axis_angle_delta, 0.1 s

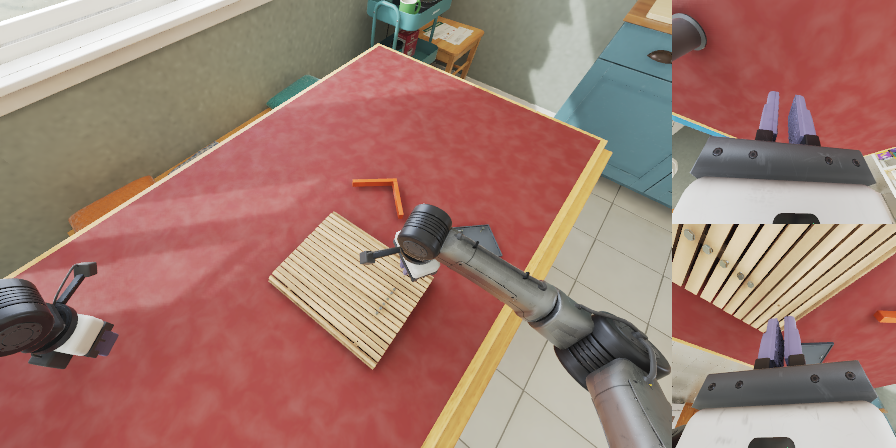R 499 -168 77, 8 -8 -99, 95 31 5, 6. L 330 421 129, 0 0 -100, -15 -99 0, 16. Base. Head 0 58. Camera 229 0 680, 54 0 -84, 0 -100 0

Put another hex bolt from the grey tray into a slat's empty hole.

right position: -0.9 1.7 -1.7; rotation: -0.94 0.16 0.31 6.4; gripper: 0.0
left position: 0.0 -0.1 0.0
base: 0.0 0.0 0.0
head: -0.1 0.0
